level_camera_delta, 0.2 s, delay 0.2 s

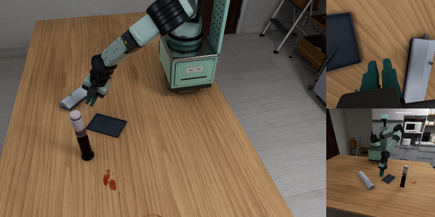R -299 783 842, -40 92 2, -89 -39 25, 10. Camera 859, 1 70 72, 100 -2 0

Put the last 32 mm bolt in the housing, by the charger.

R519503488479526500500
